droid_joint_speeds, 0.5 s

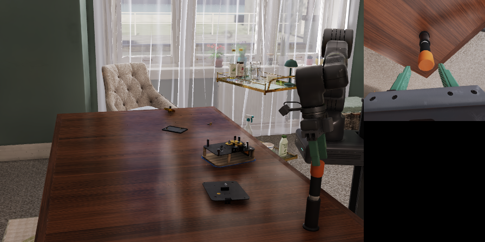R joints -74 59 32 13 86 -77, 269 687 985, -19 11 -97, -50 -87 0, 59. Torso joints 435. Base. Camera 583 1813 1403, 7 -96 -27, -100 -7 1

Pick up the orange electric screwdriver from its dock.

[0.00, 0.03, 0.15, 0.01, -0.17, -0.04, 0.54, 0.000, 0.000, 0.000, 0.000]
